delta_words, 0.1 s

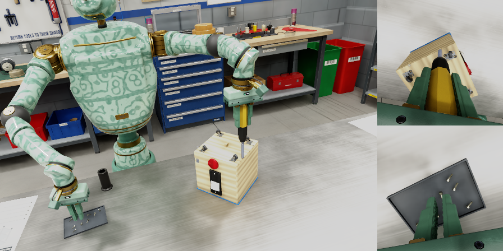R -450 680 694, 0 100 0, -99 0 -17, 9. L 138 410 783, -1 100 0, -96 -1 -26, 28. Base. Camera 730, -4 46 89, 100 9 0

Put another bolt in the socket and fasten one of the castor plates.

R near 1 open 1 L down 4 tipaway 0 close 28 B500500500
